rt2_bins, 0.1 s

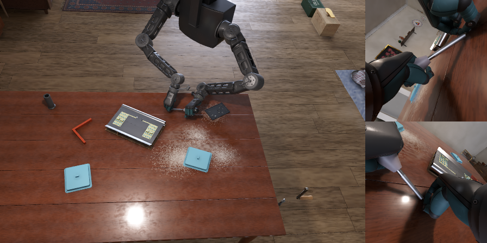R 461 140 -5, 1 0 -100, 98 21 1, 0, tips 17 41 106, 19 50 107, 7 45 63, -11 43 56. L 453 296 23, 53 41 -74, -84 18 -51, 0, tips 36 -63 103, 20 -35 72, 5 -34 71, -9 -31 65. Base. Camera 1365 851 1419, -50 -33 -80, -64 77 8

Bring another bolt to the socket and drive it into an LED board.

0 128 128 128 128 128 128 255 128 128 128 128 127 127 128 128 128 128 128 128 128 128 129 128 128 128 255 128 128 128 128 128 128 128 128 128 128 128 128 128 128 128
